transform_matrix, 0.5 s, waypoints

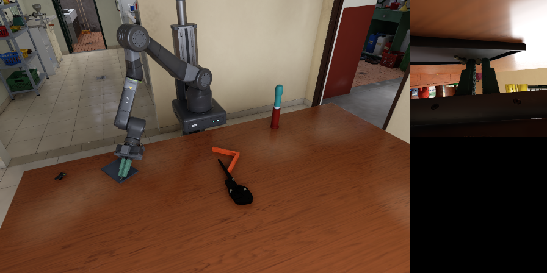R 440 -472 18, 69 -45 -56, 54 84 0, 8. Base. Camera 1305 -374 703, -80 25 -55, 33 94 -4
matrix: -0.472 0.543 0.695 0.440 0.304 0.840 -0.450 -0.472 -0.828 -0.001 -0.561 0.018; gripper: 0.008
base: 0.000 0.000 0.000

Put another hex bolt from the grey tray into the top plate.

matrix: -0.493 0.472 0.731 0.449 0.268 0.881 -0.389 -0.459 -0.828 0.004 -0.561 0.040; gripper: 0.000
